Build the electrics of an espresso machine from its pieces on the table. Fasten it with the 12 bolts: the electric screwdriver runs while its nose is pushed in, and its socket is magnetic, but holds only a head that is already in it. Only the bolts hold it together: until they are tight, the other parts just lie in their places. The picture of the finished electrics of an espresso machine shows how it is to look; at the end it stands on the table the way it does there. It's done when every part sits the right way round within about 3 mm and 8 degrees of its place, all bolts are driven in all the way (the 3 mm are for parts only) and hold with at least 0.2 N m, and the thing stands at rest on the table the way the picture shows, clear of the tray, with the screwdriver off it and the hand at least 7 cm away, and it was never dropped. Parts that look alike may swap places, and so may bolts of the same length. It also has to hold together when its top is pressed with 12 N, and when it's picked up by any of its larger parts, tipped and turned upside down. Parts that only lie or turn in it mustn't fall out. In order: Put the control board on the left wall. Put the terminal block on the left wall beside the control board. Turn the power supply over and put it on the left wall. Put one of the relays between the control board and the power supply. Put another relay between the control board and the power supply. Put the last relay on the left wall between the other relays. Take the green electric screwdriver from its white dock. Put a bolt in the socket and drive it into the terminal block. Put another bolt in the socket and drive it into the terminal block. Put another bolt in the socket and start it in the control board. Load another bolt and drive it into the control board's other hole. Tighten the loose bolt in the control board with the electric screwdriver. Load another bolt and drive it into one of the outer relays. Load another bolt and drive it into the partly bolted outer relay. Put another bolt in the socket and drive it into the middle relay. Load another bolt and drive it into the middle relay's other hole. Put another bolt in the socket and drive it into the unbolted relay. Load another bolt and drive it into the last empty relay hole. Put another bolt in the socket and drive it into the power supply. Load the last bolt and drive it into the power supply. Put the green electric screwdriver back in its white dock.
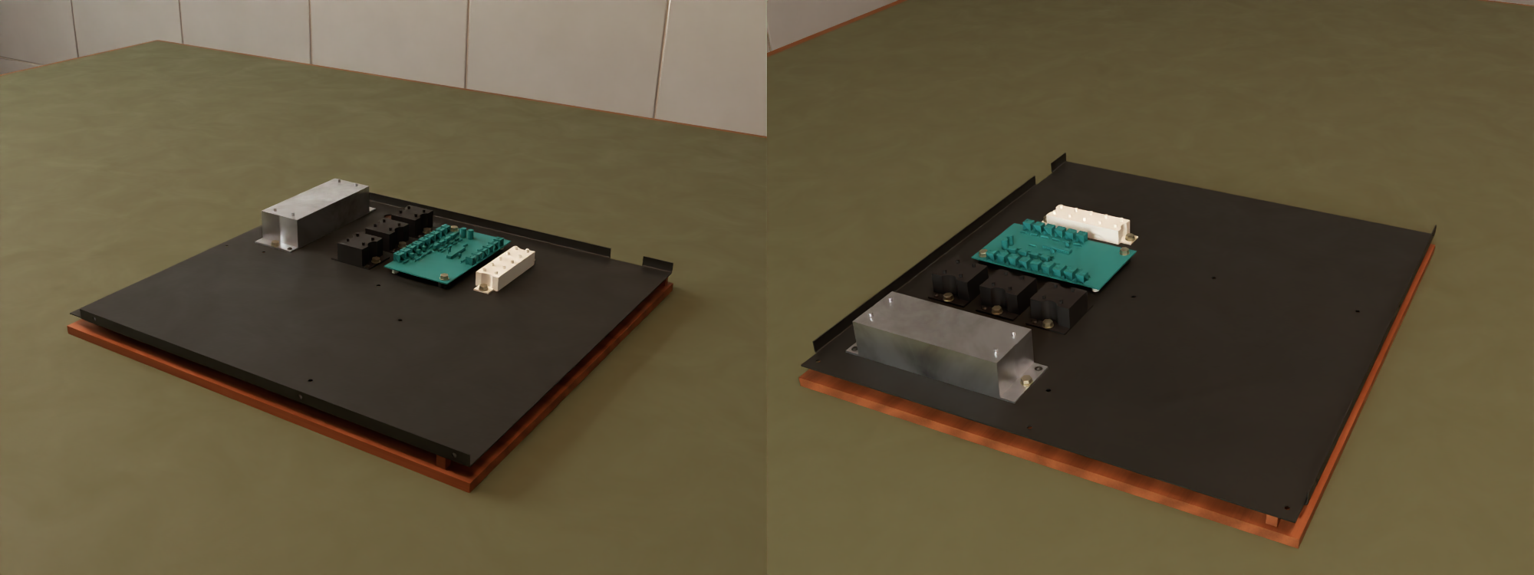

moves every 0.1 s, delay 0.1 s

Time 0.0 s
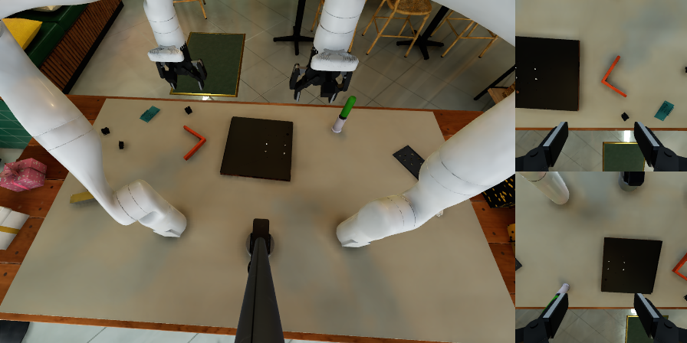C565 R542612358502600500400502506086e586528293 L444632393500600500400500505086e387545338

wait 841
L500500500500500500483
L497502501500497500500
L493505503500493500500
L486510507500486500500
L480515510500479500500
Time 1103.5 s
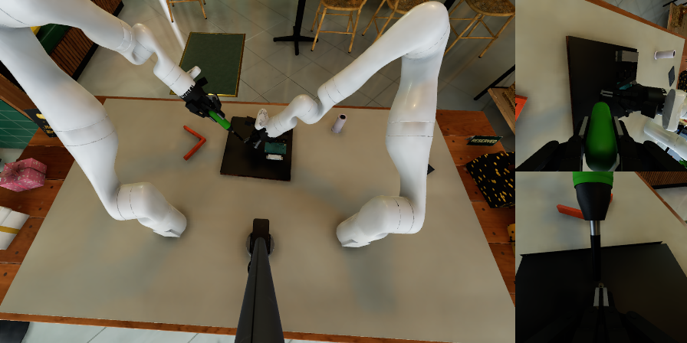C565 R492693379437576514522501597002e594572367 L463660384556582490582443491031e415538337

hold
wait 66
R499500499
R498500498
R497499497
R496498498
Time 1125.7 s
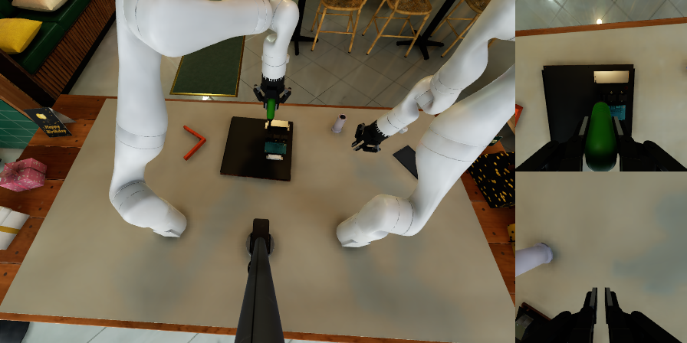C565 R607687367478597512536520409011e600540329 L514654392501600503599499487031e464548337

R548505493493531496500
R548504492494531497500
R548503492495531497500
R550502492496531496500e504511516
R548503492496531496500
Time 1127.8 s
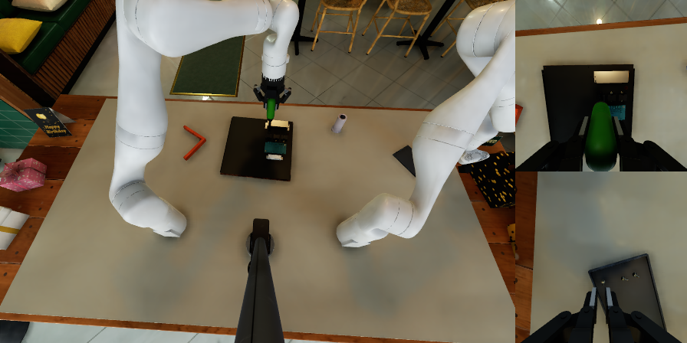C565 R686694352512599506403513482011e619562352 L514654392501600503599499487031e464548337

R500500500500501500500
hold
hold
hold
hold
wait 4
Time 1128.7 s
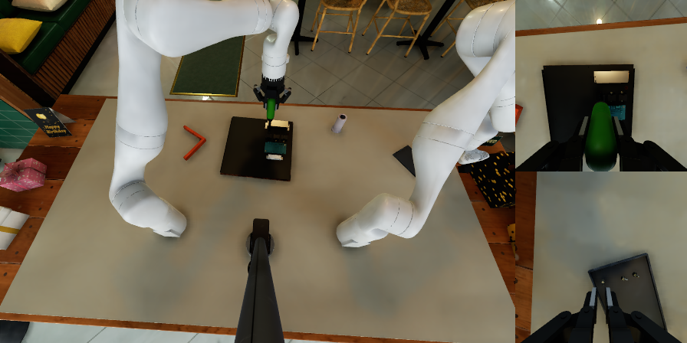C565 R686694352512599506402513482011e618562352 L514654392501600503599499487031e464548337

hold
hold
hold
hold
hold
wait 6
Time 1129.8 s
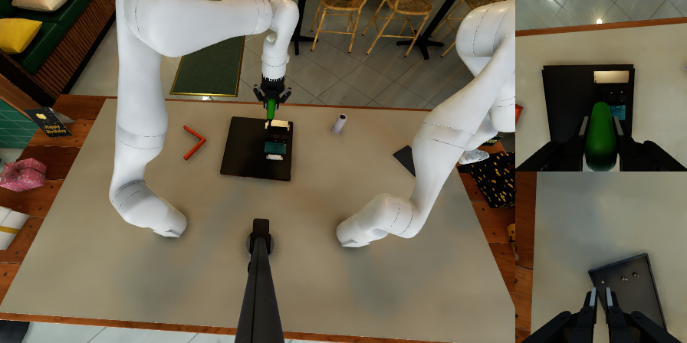C565 R686694352512599506402513482011e618562352 L514654392501600503599499487031e464548337

hold
hold
hold
hold
hold
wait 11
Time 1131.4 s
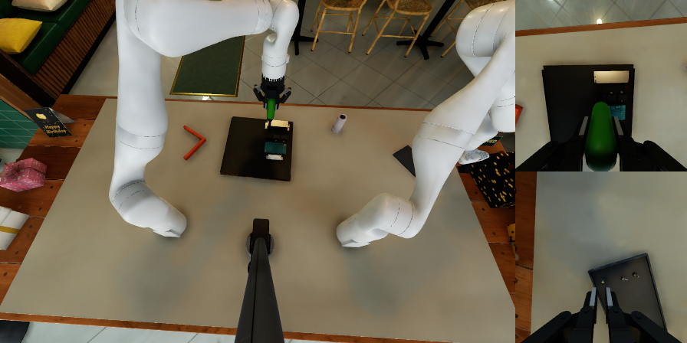C565 R686694352512599506402513482011e618562352 L514654392501600503599499487031e464548337

hold
hold
hold
hold
hold
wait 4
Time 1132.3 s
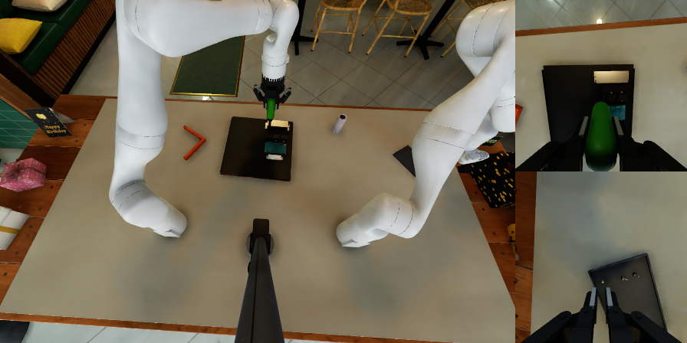C565 R686694352512599506402513482011e618562352 L514654392501600503599499487031e464548337

hold
hold
hold
hold
hold
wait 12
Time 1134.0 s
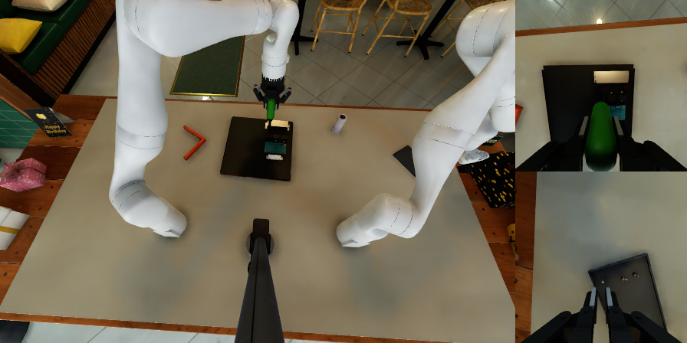C565 R686694352512599506402513482011e618562352 L514654392501600503599499487031e464548337

hold
hold
hold
hold
hold
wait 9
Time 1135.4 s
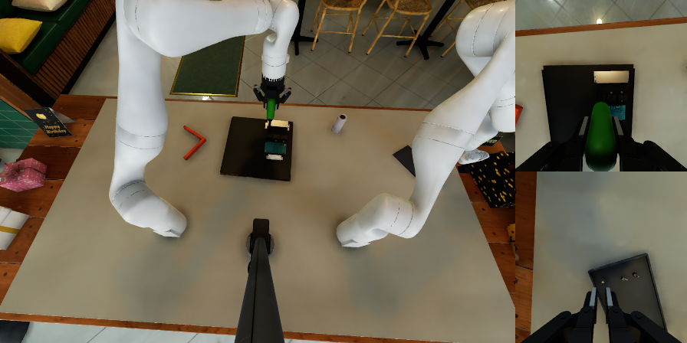C565 R686694352512599506402513482011e618562352 L514654392501600503599499487031e464548337

hold
hold
hold
hold
hold
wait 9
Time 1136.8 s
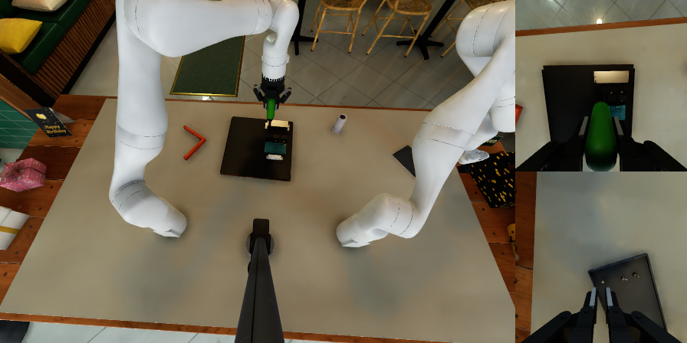C565 R686694352512599506402513482011e618562352 L514654392501600503599499487031e464548337

hold
hold
hold
hold
hold
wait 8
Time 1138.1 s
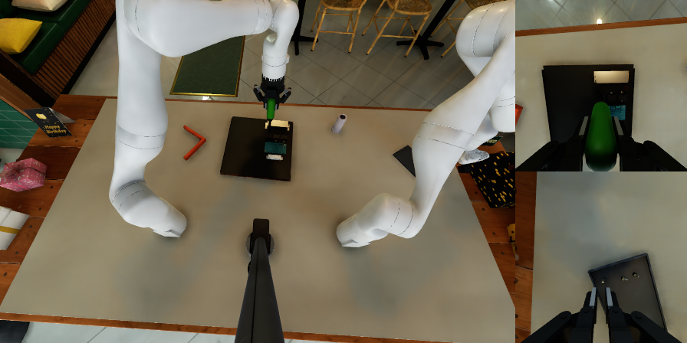C565 R686694352512599506402513482011e618562352 L514654392501600503599499487031e464548337

hold
hold
hold
hold
hold
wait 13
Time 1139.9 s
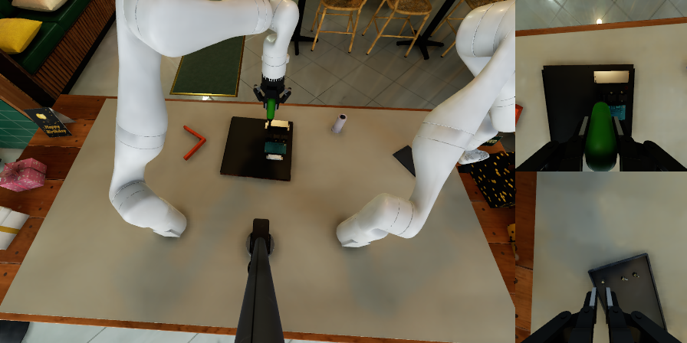C565 R686694352512599506402513482011e618562352 L514654392501600503599499487031e464548337

hold
hold
hold
hold
hold
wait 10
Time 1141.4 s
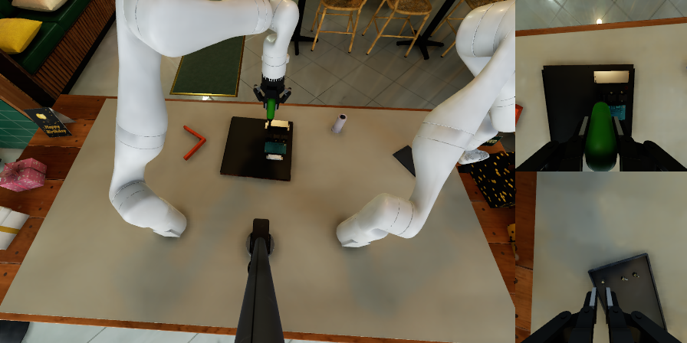C565 R686694352512599506402513482011e618562352 L514654392501600503599499487031e464548337

hold
hold
hold
hold
hold
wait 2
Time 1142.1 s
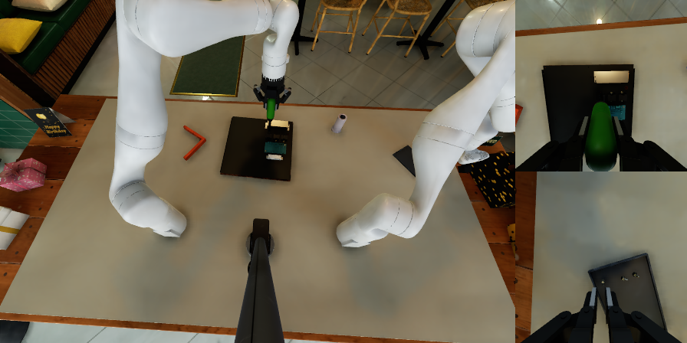C565 R686694352512599506402513482011e618562352 L514654392501600503599499487031e464548337

hold
hold
hold
hold
hold
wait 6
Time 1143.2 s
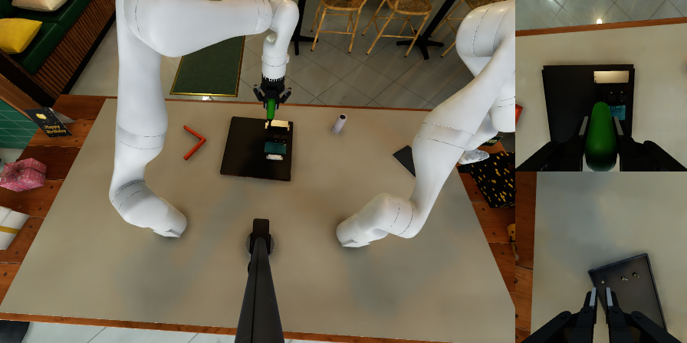C565 R686694352512599506402513482011e618562352 L514654392501600503599499487031e464548337

hold
hold
hold
hold
hold
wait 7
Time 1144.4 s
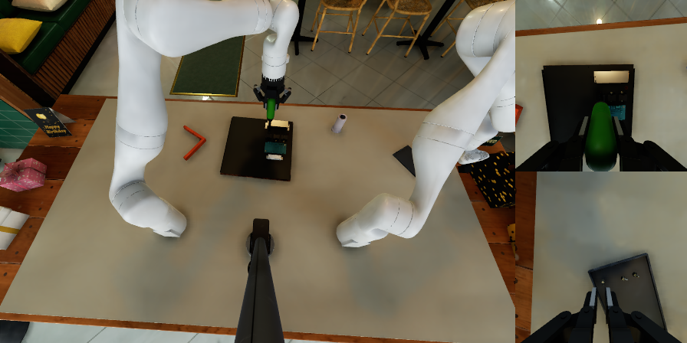C565 R686694352512599506402513482011e618562352 L514654392501600503599499487031e464548337

hold
hold
hold
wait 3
R500501500 L500500500
R499503500 L500502501
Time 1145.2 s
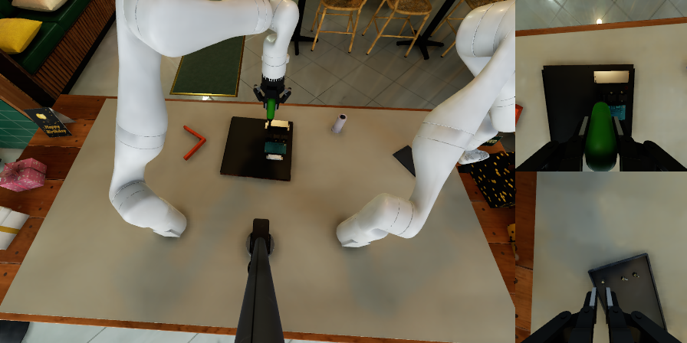C565 R686694352512599506402513482011e618562352 L514654392501600503599499487031e464548337

R499506500500501500500 L500505501
R500508500500502500500 L499508500
R501509500 L499509500
R500509500500501500500 L500508500
R500507500 L500506500
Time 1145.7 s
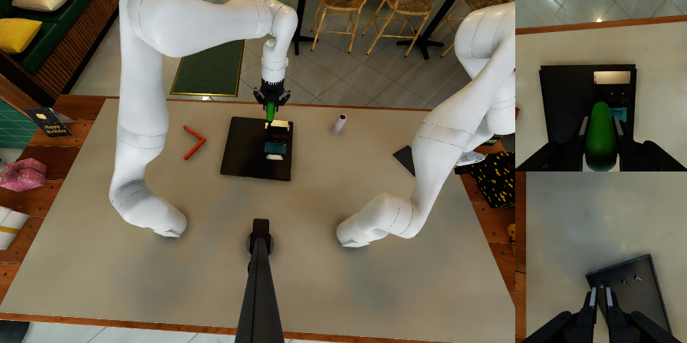C565 R686698352512599506402513484011e620564353 L514658393501600503599499487031e465549338

R499505500 L500503500
L500502500
R499501500 L500502500
R500501500500500500497 L500503499
R500501500500500500505 L500503499
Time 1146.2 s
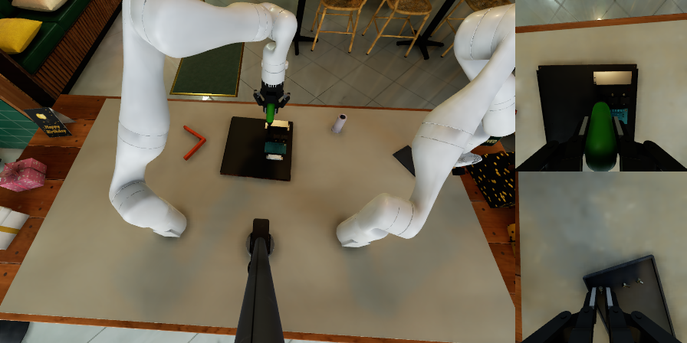C565 R685700352512599506402513485011e621565354 L514660393501600503599499487031e465549339

L500502500
R499501500500500500508 L500502500
hold
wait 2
R498501500
R496500500
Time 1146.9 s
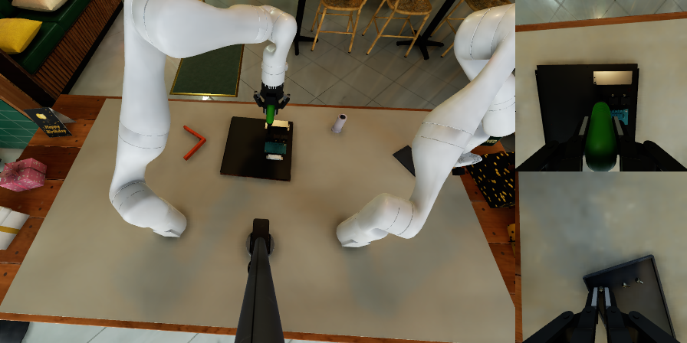C565 R685700352513599506402513485007e620565354 L514662393501600503599499487031e466550339

R493500500
R492500501
R492500501
R492500501
R494500500
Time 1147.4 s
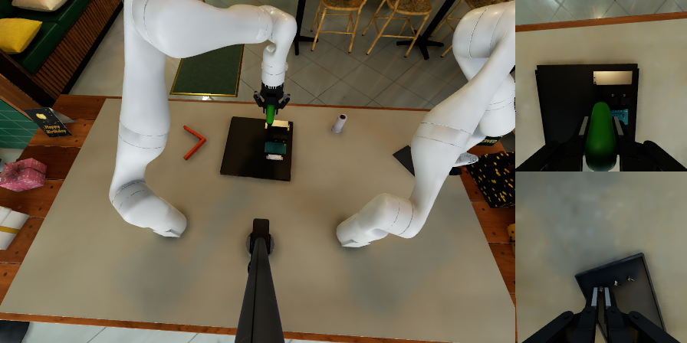C565 R682700352513599506402513485007e618564354 L514662393501600503599499487031e466550339

R497500500500500500514
R499500500500500500504
hold
hold
hold
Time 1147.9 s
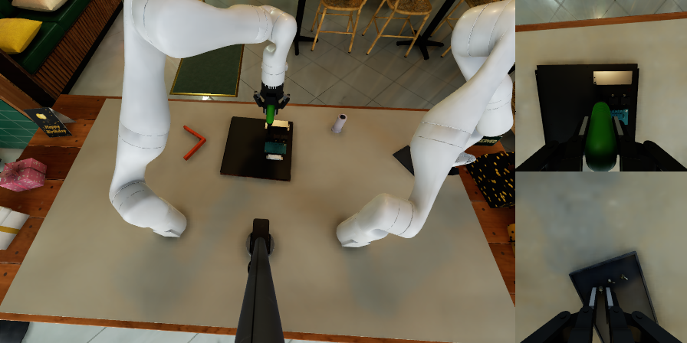C565 R680700353513599506402513485010e617563354 L514662393501600503599499487031e466550339

hold
R501500502499500502500
R501501504497500505500
R501501504496500507500
R500501504496500507500
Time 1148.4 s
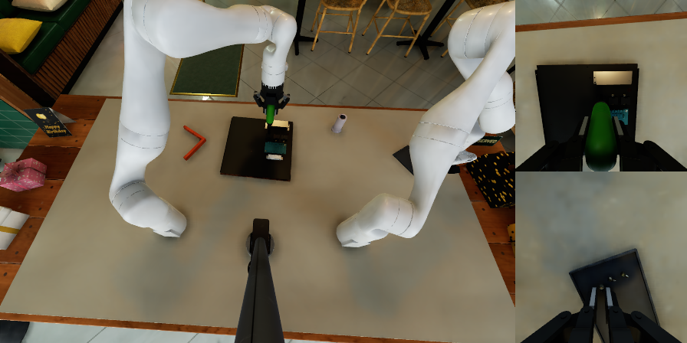C565 R680700354508600503402508484011e618565355 L514662393501600503599499487031e466550339

R500500503497500505500
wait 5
R500500500
hold
hold
hold
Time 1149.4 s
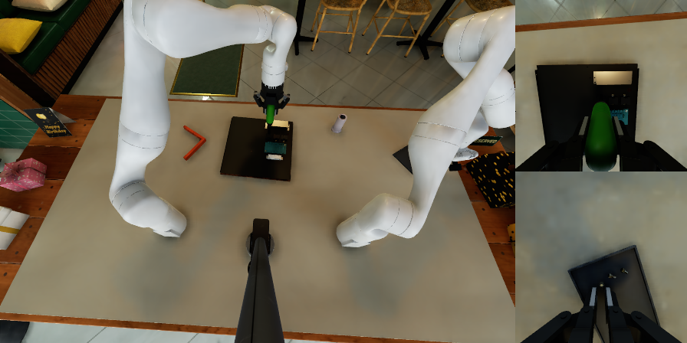C565 R680700355502600500401502484011e620569358 L514662393501600503599499487031e466550339

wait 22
R499501499500499501500 L499502500
R499502499 L499504500
R499502499500498500500 L499506500
L500506500
R498502500 L500506500
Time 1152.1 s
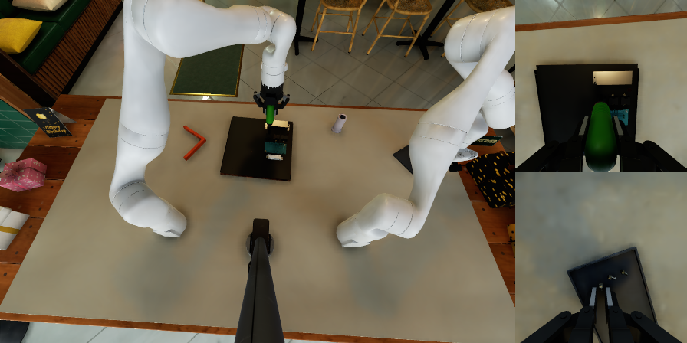C565 R680700354502600500402502482011e620569358 L514662393501600503599499487031e466550339

hold
hold
R499502500499500500495
R499502500499500500495
R499502500500500500490 L499505500
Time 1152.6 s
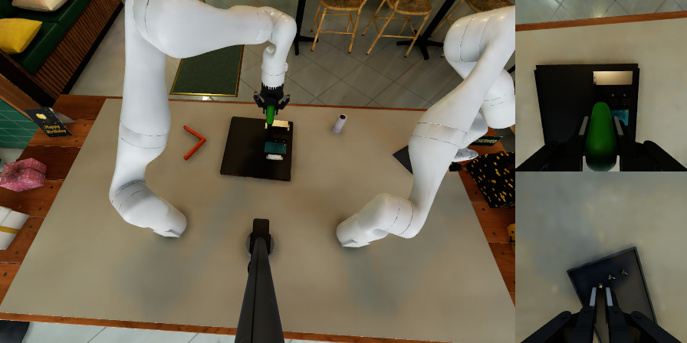C565 R680700354502600499402502482010e620569358 L514662393501600503599499487031e466550339

R500499500
R500501500 L500505500
hold
hold
hold
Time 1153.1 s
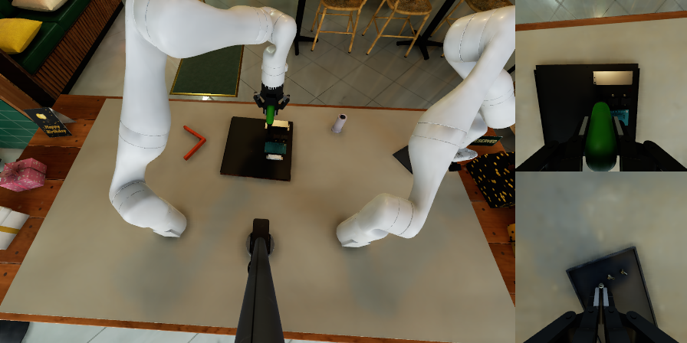C565 R680700354502600500402502482002e620569358 L514662393501600502599499487031e466550340

hold
L499505500
hold
hold
L500505501
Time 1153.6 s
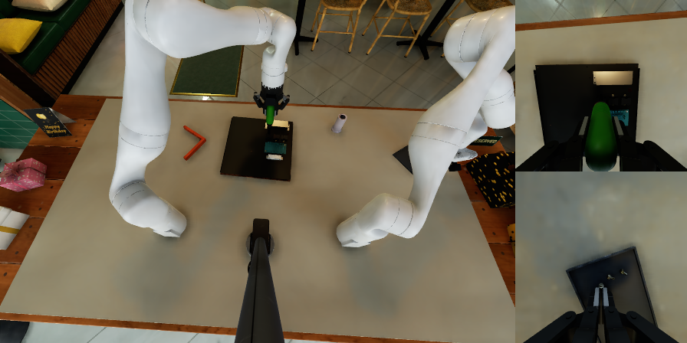C565 R680700354502600500402502482002e620569358 L514663393501600503599499487031e466550339

hold
hold
L499506500
hold
hold
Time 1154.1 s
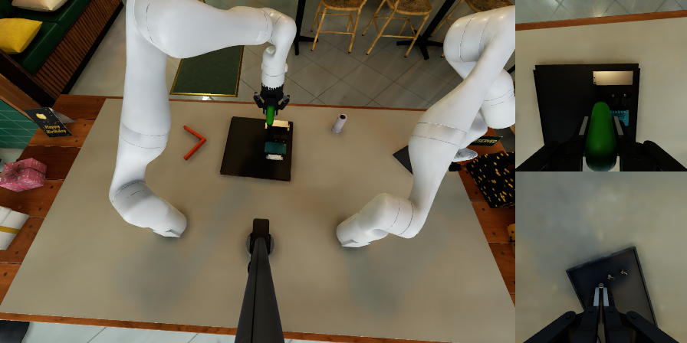C565 R680700354502600500402502482002e620569358 L514663393501600502599499487031e466550340

L500506500
hold
hold
hold
hold
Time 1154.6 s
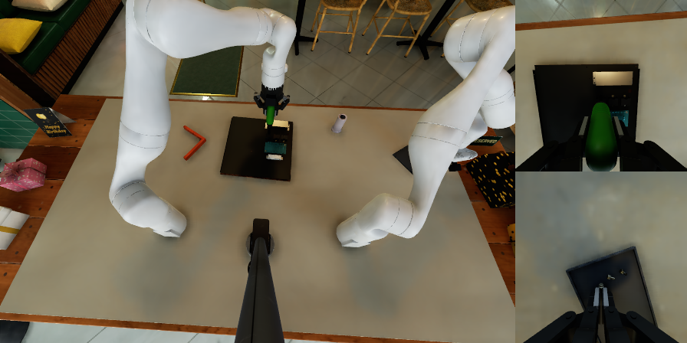C565 R680700354502600500402502482002e620569358 L514663393501600503599499487032e466550340

hold
hold
hold
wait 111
R500500500 L499504500
R500497499 L499502500
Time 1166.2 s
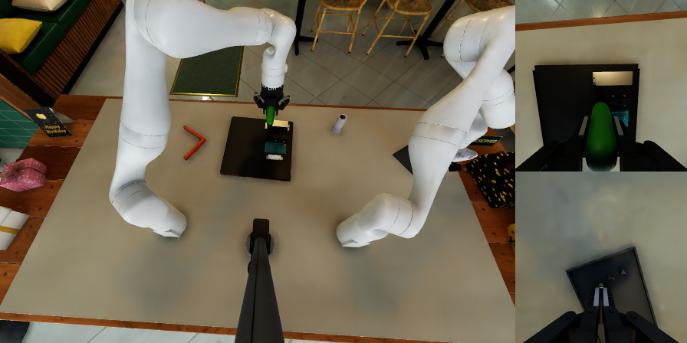C565 R680700354502600500402502482002e620569358 L514663393501600503599499487032e466550340

R498492500500498501500 L499497500
R494487502500495501500 L499491500
R484485504501489502500 L496486503500500500500
R471485506501481503500 L492480509499501498500
R461486507502475503500 L484484519498502496500
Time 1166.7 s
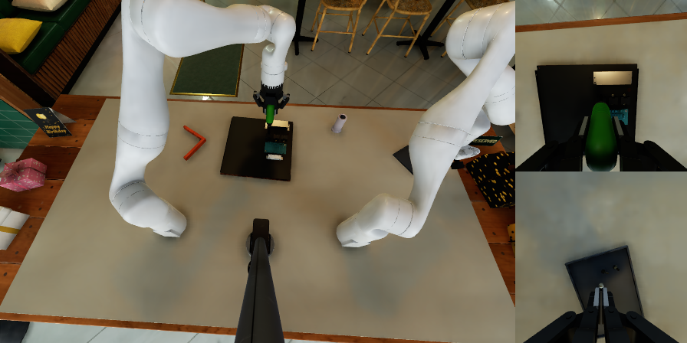C565 R676696355500600500404500473002e617565355 L514660393502600503599499487032e465549339

R454489509502471504500e477479486 L475492526498503493500
R453492509503470504500 L468495529499503491500
R452494510503469505500 L463498527498504489500
R453494508504469504500 L461499522498505488500
R454494509505469504500 L458499516498504488500
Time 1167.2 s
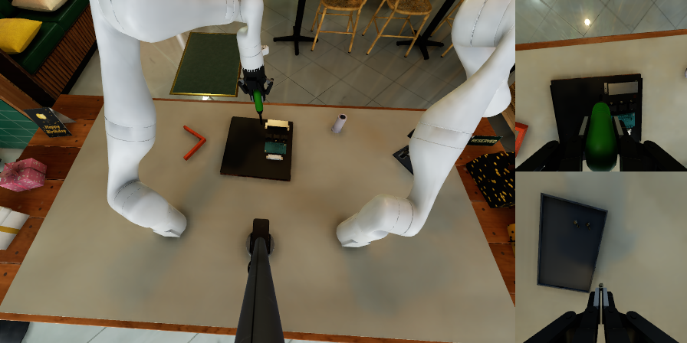C565 R652690360492600503431497428002e607553347 L500656406515599499597485481032e450547346

R453495508506470504500 L461497507499504488500
R453496507506470504500 L463497499499505488500
R453498506506470504500 L465499491499505488500
R453499507507470504500 L466499483499504488500
R452500507508470504500 L468500474499504488500
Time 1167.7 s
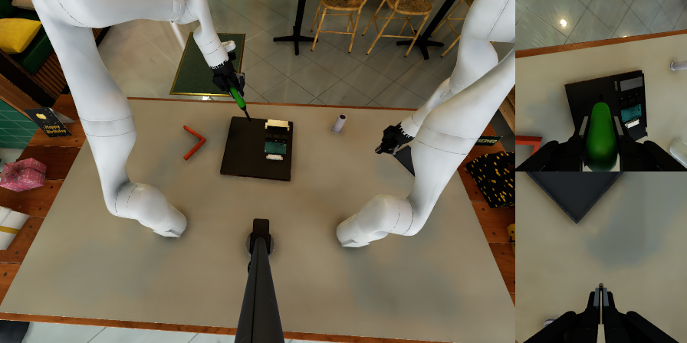C565 R626688364482598506483503402002e601545338 L479656409536593495590464473032e428544348

R452500507509470503500 L470498469499505489500
R452499507509470503500 L473500464499504490500
R453498507510470503500 L478501462499503490500
R453498507510471503500 L485504466499503492500
R453499505510471504500 L494507476499502495500
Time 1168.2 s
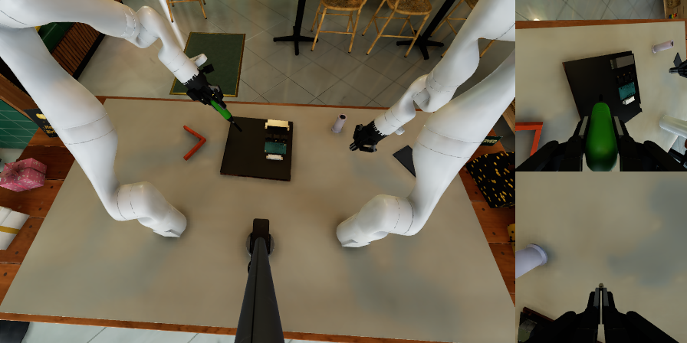C565 R600688368473596508539519410002e599542333 L464657392553584491578447467032e411539339

R453500505511471504500 L500507485499502497500
R454501505512471503500 L502506493
R453501505513472503500 L502504499
R453500505513472503500
R453500505513472502500e501504506
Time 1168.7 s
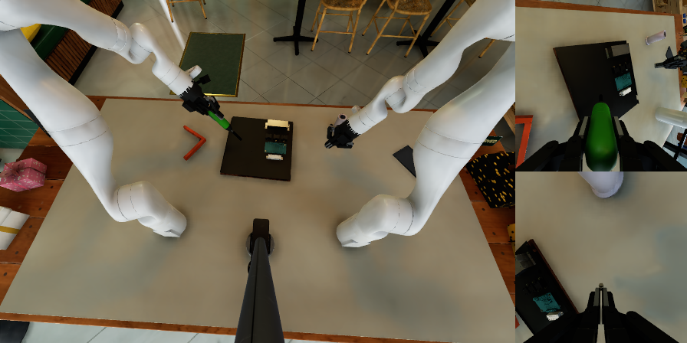C565 R574688371463592510578537449002e600542332 L463660384557581489575443466032e407540338

R453500506514473502500
R452500506514473503500
R452499505515473503500
R453499505516473502500
R453501505516473502500
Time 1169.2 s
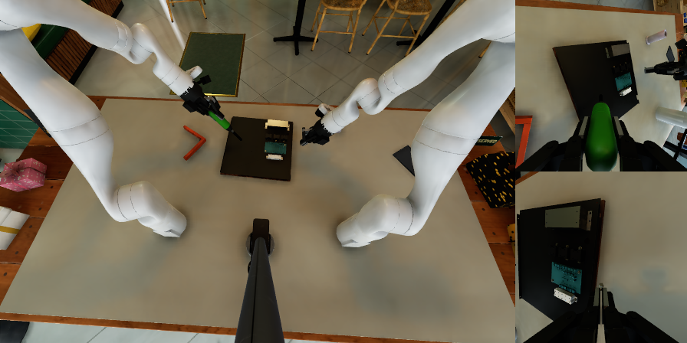C565 R548688373454588511589545506002e601545338 L463660385557581489575443466032e407540338

R452501506516474502500
R452501505516474502500
R451501504517474502500
R452503504518474502500
R452505505519475502500
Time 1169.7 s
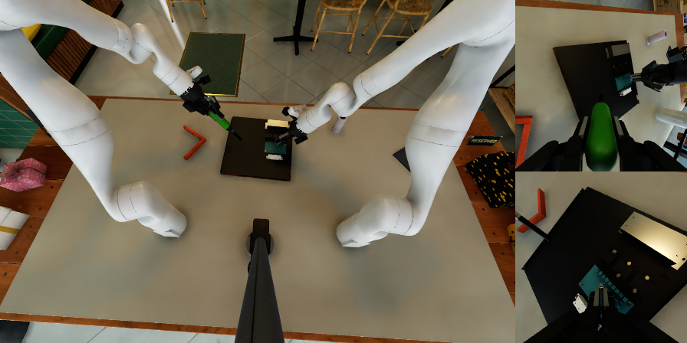C565 R522689376446584512570537561002e603554350 L463660385557581489575443466032e407540338

R452507505519475502500
R453507505518477501500
R457506505517479501500
R466505503514483501500
R478504502510489501500
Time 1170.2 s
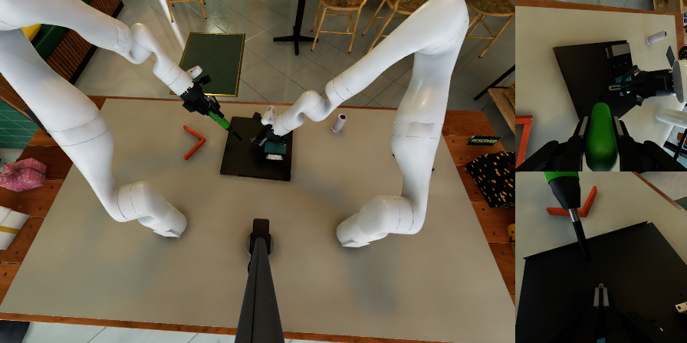C565 R497692378439578513533510594002e595568363 L463660385557581489575443466032e407540338

R488503501505494500500
R496501501502498500500
hold
hold
hold
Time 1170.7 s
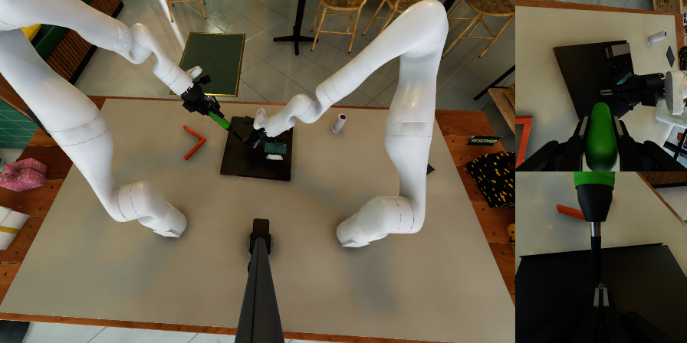C565 R491693379437577514522501597002e591571366 L463660385557581489575443466032e407540338

R500501501
hold
R500500500
hold
hold
R500500500
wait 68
R500500499
R499500498
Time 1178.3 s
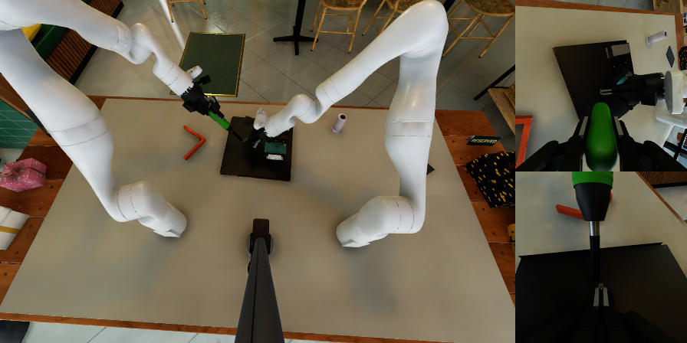C565 R491693379437577514523501597002e591571366 L463660385557581489575443466032e407540338

R497500497
R496499497
R497498498
R498496499
R498496500
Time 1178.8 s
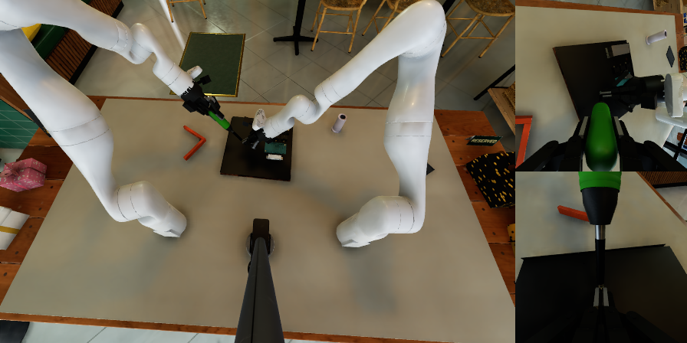C565 R490693378437577514523501597002e590571366 L463660385557581489575443466032e407540338

R498497500
R499498501
R499499500501501500500e501502501
R499499499503504500500
R500499498504507499500
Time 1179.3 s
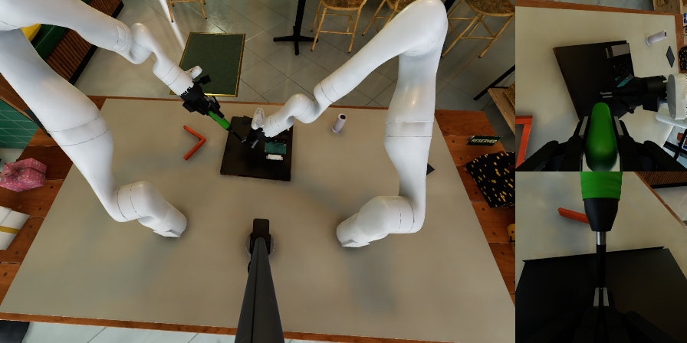C565 R489692378438577515523500597002e589570365 L463660385557581489575443466032e407540338

R500500498505508499500
R499500499505508499500
R499500500505508499500
R500500499505508498500
R500500499505508499500e481504502
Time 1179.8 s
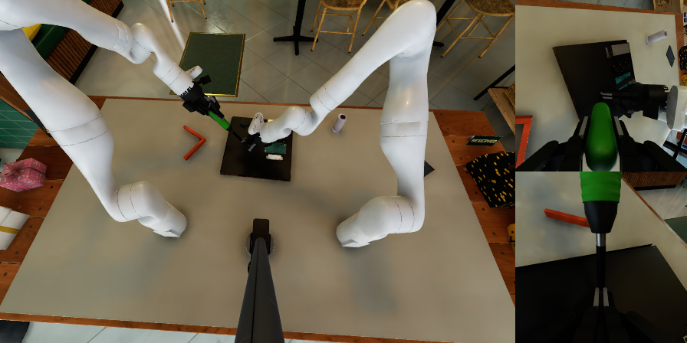C565 R489692377442576530537492593002e584571366 L463660385557581489575443466032e407540339

R500500500505506499500
R500500500
R499500500501501500500
hold
R500500499
